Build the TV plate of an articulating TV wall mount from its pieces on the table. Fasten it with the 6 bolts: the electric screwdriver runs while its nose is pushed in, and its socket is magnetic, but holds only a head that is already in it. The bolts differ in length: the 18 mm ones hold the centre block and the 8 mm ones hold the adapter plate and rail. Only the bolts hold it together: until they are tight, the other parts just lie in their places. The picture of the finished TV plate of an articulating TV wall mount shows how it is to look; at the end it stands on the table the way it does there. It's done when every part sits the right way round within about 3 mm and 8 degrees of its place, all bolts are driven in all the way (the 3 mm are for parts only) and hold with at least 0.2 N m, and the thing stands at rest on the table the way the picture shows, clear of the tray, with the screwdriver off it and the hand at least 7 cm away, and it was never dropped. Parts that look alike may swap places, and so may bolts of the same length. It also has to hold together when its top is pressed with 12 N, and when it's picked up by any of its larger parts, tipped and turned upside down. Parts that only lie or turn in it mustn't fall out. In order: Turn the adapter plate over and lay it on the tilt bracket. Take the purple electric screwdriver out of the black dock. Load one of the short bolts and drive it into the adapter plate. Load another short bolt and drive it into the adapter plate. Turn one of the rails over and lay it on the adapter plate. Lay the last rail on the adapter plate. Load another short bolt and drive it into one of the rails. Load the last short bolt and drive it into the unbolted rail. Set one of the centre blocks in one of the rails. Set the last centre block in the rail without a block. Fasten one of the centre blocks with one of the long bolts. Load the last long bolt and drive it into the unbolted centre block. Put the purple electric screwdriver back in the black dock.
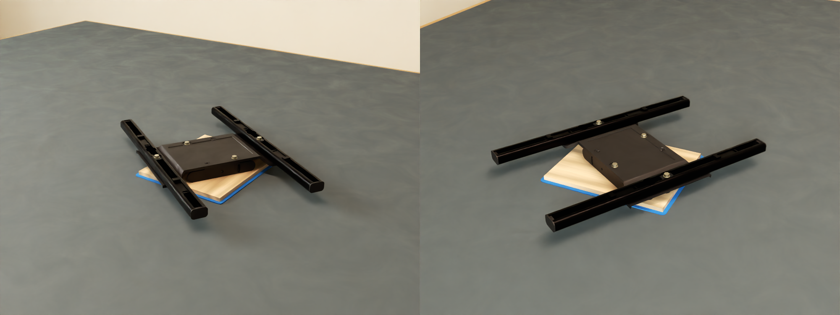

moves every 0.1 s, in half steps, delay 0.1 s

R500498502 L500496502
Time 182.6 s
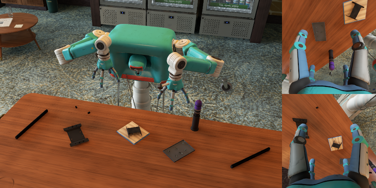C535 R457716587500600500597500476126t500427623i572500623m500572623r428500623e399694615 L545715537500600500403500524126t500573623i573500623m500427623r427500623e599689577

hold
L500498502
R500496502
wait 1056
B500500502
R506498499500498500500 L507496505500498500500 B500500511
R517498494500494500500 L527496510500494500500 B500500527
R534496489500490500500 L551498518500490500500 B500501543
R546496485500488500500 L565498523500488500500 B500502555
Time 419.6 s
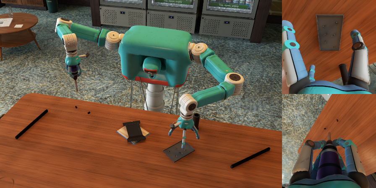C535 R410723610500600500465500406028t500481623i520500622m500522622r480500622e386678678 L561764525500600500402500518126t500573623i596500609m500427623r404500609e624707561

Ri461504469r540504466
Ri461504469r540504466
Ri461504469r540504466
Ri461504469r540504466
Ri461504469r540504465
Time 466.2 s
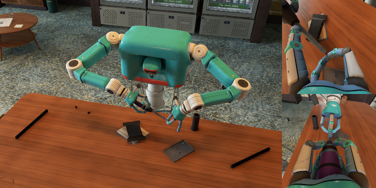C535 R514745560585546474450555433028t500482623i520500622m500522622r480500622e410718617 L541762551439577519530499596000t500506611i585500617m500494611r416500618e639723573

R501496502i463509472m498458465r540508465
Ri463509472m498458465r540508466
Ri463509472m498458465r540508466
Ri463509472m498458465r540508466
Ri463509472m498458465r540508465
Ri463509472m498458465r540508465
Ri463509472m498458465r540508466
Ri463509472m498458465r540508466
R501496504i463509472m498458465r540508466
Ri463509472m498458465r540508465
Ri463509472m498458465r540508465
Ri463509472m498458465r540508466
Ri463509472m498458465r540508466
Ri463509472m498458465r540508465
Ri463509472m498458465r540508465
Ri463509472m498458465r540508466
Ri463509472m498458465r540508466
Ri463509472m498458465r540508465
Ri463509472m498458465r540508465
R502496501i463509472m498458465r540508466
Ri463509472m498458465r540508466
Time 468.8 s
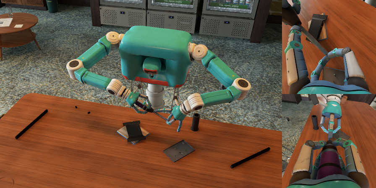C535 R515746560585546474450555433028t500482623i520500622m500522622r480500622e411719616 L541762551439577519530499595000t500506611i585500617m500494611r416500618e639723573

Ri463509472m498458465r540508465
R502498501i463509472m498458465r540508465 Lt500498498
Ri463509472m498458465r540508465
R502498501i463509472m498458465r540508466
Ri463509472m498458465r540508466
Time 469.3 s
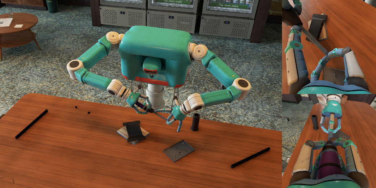C535 R516746560585546474450555433028t500482623i520500622m500522622r480500622e411719616 L542762551439577519530499596000t500506611i585500617m500494611r416500618e639723573

R502496501i463509472m498458465r540508466
Ri463509472m498458465r540508465
R502496501i463509472m498458465r540508465
Ri463509472m498458465r540508466
Ri463509472m498458465r540508466
Ri463509472m498458465r540508466
Ri463509472m498458465r540508465
Ri463509472m498458465r540508465
Ri463509472m498458465r540508466
Ri463509472m498458465r540508466
Ri463509472m498458465r540508466
R499494502i463509472m498458465r540508465
R491490505i463509472m498458465r540508465
R483486507i463509472m498458465r540508466e486490510
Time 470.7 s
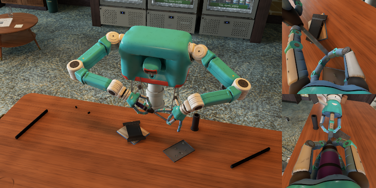C535 R516747559585547474450555433028t500482623i520500622m500522622r480500622e411719616 L542762551439577519530499596000t500506611i585500617m500494611r416500618e639723573

R477484508i463509472m498458465r540508466
R482484509i463509472m498458465r540508466
R491490507i463509472m498458465r540508466 L501498502
Ri463509472m498458465r540508466
Ri463509472m498458465r540508465
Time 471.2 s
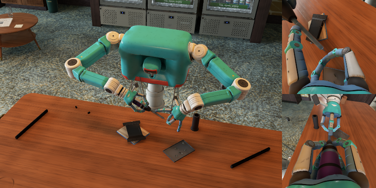C535 R512744561585546474450555433028t500482623i520500622m500522622r480500622e408718618 L541762551439577519530499595000t500505610i585500617m500496610r416500618e639722573

Ri463509472m498458465r540508465
R499494502i463509472m498458465r540508466
Ri463509472m498458465r540508466
Ri463509472m498458465r540508466
Ri463509472m498458465r540508466
Ri463509472m498458465r540508465
Ri463509472m498458465r540508465
Ri463509472m498458465r540508466
Ri463509472m498458465r540508466
Ri463509472m498458465r540508466
Ri463509472m498458465r540508466
Ri463509472m498458465r540508466
Ri463509472m498458465r540508466
Ri463509472m498458465r540508466
Ri463509472m498458465r540508466
Ri463509472m498458465r540508466
Ri463509472m498458465r540508466
Ri463509472m498458465r540508466
Ri463509472m498458465r540508466
Ri463509472m498458465r540508466
Rt499523486i463509472m498458465r540508466
Rt499523486i463509472m498458465r540508466
Rt499523486i463509472m498458465r540508466
Rt499523486i463509472m498458465r540508466
Rt499523486i463509472m498458465r540508466
Rt499523486i463509472m498458465r540508466
Rt499523486i463509472m498458465r540508466
Rt499523486i463509472m498458465r540508466
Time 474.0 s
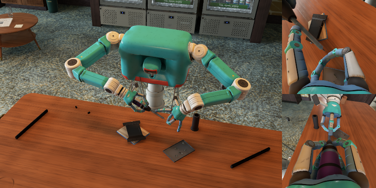C535 R511744561585546474450555433028t500482623i520500622m500522622r480500622e408718618 L541762551439577519530499595000t500505610i585500617m500496610r416500618e639722573

Rt499523486i464509472m498458465r540508466
Rt499523486i464509472m498458465r540508466
Rt499523486i464509472m498458465r540508466
Rt499523486i463509472m498458465r540508465
Rt499523486i463509472m498458465r540508465
Rt499523486i464509472m498458465r540508466
Rt499523486i464509472m498458465r540508466
Rt499523486i464509472m498458465r540508466
Rt499523486i464509472m498458465r540508465
Rt499523486i464509472m498458465r540508465
Rt499523486i464509472m498458465r540508466
Rt499523486i464509472m498458465r540508466
Rt499523486i464509472m498458465r540508466
Rt499523486i464509472m498458465r540508466
Rt499523486i464509472m498458465r540508466
Rt499523486i464509472m498458465r540508466
Rt499523486i464509472m498458465r540508466
Rt499523486i464509472m498458465r540508466
Rt499523486i464509472m498458465r540508466
Rt499523486i464509472m498458465r540508466
Rt499523486i464509472m498458465r540508466
Rt499523486i464509472m498458465r540508466
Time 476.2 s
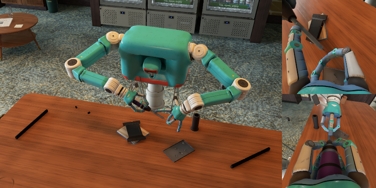C535 R511744561585546474450555433028t500482623i520500622m500522622r480500622e408718618 L541762551439577519530499595000t500505610i585500617m500496610r416500618e639722573

Rt499523486i464509472m498458465r540508466
Rt499523486i464509472m498458465r540508466
R495492504t499523486i464509472m498458465r540508466 Lt500495497i501500500m500507495r499500499
R479484508t499523486i464509472m498458465r540508466 Lt500489491i501500500m500516486
R469478509504500505500t499523486i464509472m498458465r540508466 L500496500502496499500t500484484i497500502m500523475r501500501
R469480502511502518500t499523486i464509472m498458465r540508466 L501496496507488496500t500483483i498500501m500524473r504500502
R474480495516504527500t499523486i464509472m498458465r540508466 L504498491514480490500t500485486i496500502m500521477r506500503
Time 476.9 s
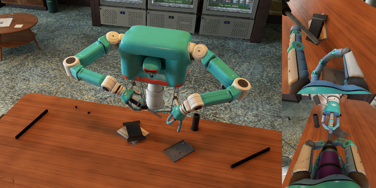C535 R507742562583550475448555435028t500482623i520500622m500522622r480500622e406716620 L541762551439577519527498596000t500504610i584500618m500497610r415500617e639722573

R479484491516506529500t499523486i464509472m498458465r540508466 L505498488517476487500t500484484i496500502m500523474r504500502
R480488489517506531500t499523486i464509472m498458465r540508466 L503498487517474487500t500486487i494500503m500521479r506500503
R484488488515506531500t499523486i464509472m498458465r540508466 L504498486517472487500t500484484i495500503m500524474r506500503
R487486489515506531500t499523486i464509472m498458465r540508466 L504498486517470487500t500483483i496500502m500524472r504500502
R485486490515508531500t499523486i464509472m498458465r540508466e531444477 L505496488517470485500m500525472
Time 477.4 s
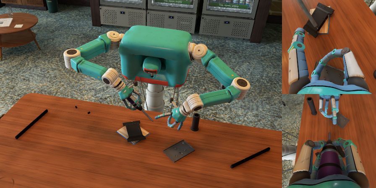C535 R501740559564574481430547446028t500482623i520500622m500522622r480500622e409701615 L542763547444581518502480598000t500503610i578500621m500497610r424500622e637720571

R485486490515508531500t499523486i464509472m498458465r540508466 L503496489517472485500t500484484i499500500m500524474r499500500e491486490
R485490490515508531500t499523486i464509472m498458465r540508465e537454475 L503498487515472487500t500490490i507500496m500516484r492500496
R485494490515508531500t499523486i464509472m498458465r540508465 L504502486517470487500t500500498i516500490m500503496r485500491e493498491
R488482487512508530500t499523486i464509472m498458465r540508466e544454479 L504492484515470487500t500505501i515500490m500495501r485500491
R485492492513508532500t499523486i464509472m498458465r540508466 L506500490515470487500t500505501i511500492r489500492
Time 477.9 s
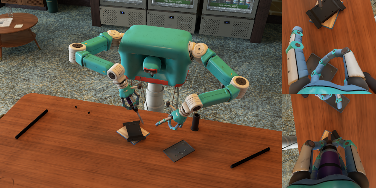C535 R496739555539591489415531457028t500482623i520500622m500522622r480500622e418688609 L544764543450585516472467590000t500504610i586500616m500496610r415500617e635717568

R486482487511508532500t499523486i464509472m498458465r540508466 L504494484513468488500i508500494r491500493
R487488491511508532500t499523486i464509472m498458465r540508465 L503498487513468486500i504500497
R487494489511510532500t499523486i464509472m498458465r540508465 L503500489513470486500i503500498
R487504489510510528500t499523486i464509472m498458465r540508466 L503498487513470488500t500501500m500498500e488486495
R490526493506506523500t499523486i464509472m498458465r540508466 L504498486511468489500
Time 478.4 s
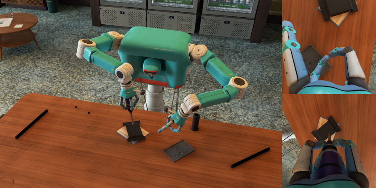C535 R491738552509600498406508467028t500482623i520500622m500522622r480500622e431680603 L545764539457589514443461573003t500509611i596500609m500492611r404500608e632716566

R493542498504504513500t499523486i464509472m498458465r540508466 L503498489511468489500t500501500
R496546501502502506500t499523486i464509472m498458465r540508465 L503502489511468489500
R500530500t499523486i464509472m498458465r540508466 L502498485511468489500
R503512503t499523486i464509472m498458465r540508466 L503498487511468489500
Rt499523486i464509472m498458465r540508466 L505498488509468489500t500501500m500499500
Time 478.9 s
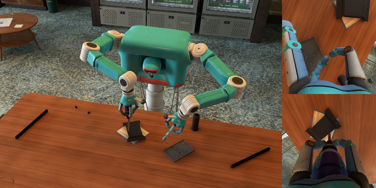C535 R489748551500600501405500470027t500482623i520500622m500522622r480500622e437683600 L545764534463592512420462547006t500510611i596500609m500490611r403500608e629713564

Rt499523486i464509472m498458465r540508466 L504498486509468489500
Rt499523486i464509472m498458465r540508466 L504498486509466489500
Rt499523486i464509472m498458465r540508466 L503498489507466488500
Rt499523486i464509472m498458465r540508466 L503498487507468488500t500501500
Rt499523486i464509472m498458465r540508466 L503498487507466490500
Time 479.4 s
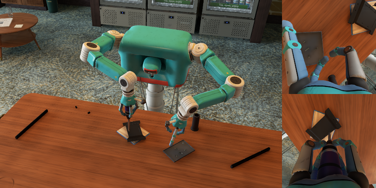C535 R490748551500600500405500470027t500482623i520500622m500522622r480500622e437683600 L547765531469595510407468519008t500511611i596500609m500489611r403500608e626712562

Rt499523486i464509472m498458465r540508466 L503498487507466490500
Rt499523486i464509472m498458465r540508466 L504498486507466490500
Rt499523486i464509472m498459465r540508466 L504498486506466490500m500499500
Rt499523486i464509472m498459465r540508466 L504498486506466490500
Rt499523486i464509472m498458465r540508466 L503498487506466490500
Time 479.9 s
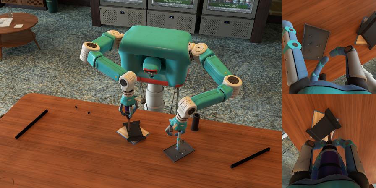C535 R490748551500600500405500470027t500482623i520500622m500522622r480500622e437683600 L548765526477597507404478483009t500511611i596500609m500489611r403500608e622710561

Rt499523486i464509472m498459465r540508466 L503498487504466491500
Rt499523486i464509472m498459465r540508466 L505498488504466491500t500501500m500499500
Rt499523486i464509472m498459465r540508466 L505498488504466491500
Rt499523486i464509472m498459465r540508466 L503498487504466491500t500501500
Rt499523486i464509472m498459465r540508466 L503498487504466491500
